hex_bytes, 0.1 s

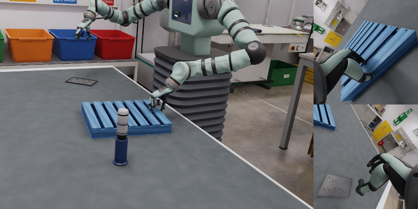R -352 340 1787, 0 100 -1, -60 0 -80, 29, tips 13 11 91, 13 68 91, 5 36 62. L 45 527 1354, 0 100 -2, 94 1 33, 16, tips 13 -20 104, 12 -58 105, 6 -38 52. Base. Camera 567, 3 35 94, 100 -9 0

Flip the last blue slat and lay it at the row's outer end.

800800800800800800A438008008008008008008008008008028067F4800800800BD980080F8008007EC800800800800800800800
